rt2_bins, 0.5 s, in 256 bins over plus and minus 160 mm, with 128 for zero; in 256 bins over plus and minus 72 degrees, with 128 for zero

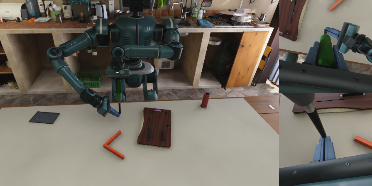R 420 -135 828, 1 75 -66, 100 0 1, 2. L 419 -122 1008, 1 0 -100, -1 -100 0, 33. Base. Camera 1277 -111 1543, -83 10 -55, 10 99 2

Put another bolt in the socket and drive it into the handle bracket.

0 128 128 128 128 128 128 254 129 127 127 128 128 164 255 128 128 128
